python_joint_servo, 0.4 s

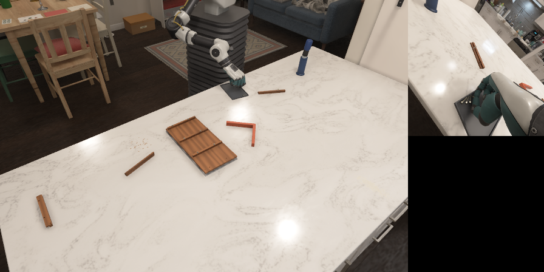R joints -7 59 103 51 -45 10, 453 -470 0, 5 1 -100, 100 7 5, 0, tips 18 40 106, 19 53 108, 7 44 67, -10 41 59, -21 40 53. Torso joints 276. Base. Camera 1121 -1612 832, -46 58 -67, 79 61 -1
arm.servo_j([-0.120, 1.022, 1.795, 0.883, -0.787, 0.169])
arm.gripper.move(0.000)
arm.move_thumb(0.018, 0.040, 0.106)
arm.move_index(0.019, 0.053, 0.108)
arm.move_middle(0.007, 0.044, 0.067)
arm.move_ring(-0.010, 0.041, 0.059)
arm.move_little(-0.021, 0.040, 0.053)
torso.move(0.276)
base.move(0.000, 0.000, 0.000)

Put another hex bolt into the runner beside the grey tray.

arm.servo_j([-0.064, 1.009, 1.814, 0.880, -0.854, 0.117])
arm.move_thumb(0.018, 0.041, 0.106)
arm.move_index(0.019, 0.050, 0.107)
arm.move_middle(0.006, 0.044, 0.070)
arm.move_ring(-0.010, 0.041, 0.062)
arm.move_little(-0.021, 0.040, 0.056)
